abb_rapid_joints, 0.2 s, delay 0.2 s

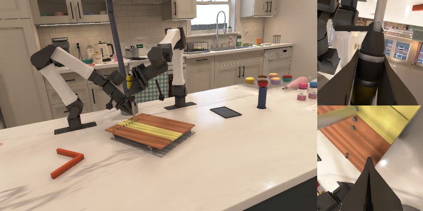R joints 79 -24 153 11 100 -79, 184 -34 53, 29 59 -76, -32 -69 -66, 0. L joints 43 1 109 27 31 -44, 248 -53 177, -33 -86 -38, 93 -36 0, 32. Camera 1169 -317 412, -88 38 -30, 41 91 -7
T_ROB_R: MoveAbsJ [79.0,-24.2,153.2,11.0,99.7,-79.5], vmax, fine, tool0;
T_ROB_R: g_MoveTo 0.0;
T_ROB_L: MoveAbsJ [43.0,1.4,109.4,27.4,31.0,-43.7], vmax, fine, tool0;
T_ROB_L: g_MoveTo 31.7;

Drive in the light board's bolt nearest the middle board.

T_ROB_L: MoveAbsJ [43.1,1.5,109.8,26.6,31.0,-43.5], vmax, fine, tool0;
T_ROB_L: g_MoveTo 21.7;
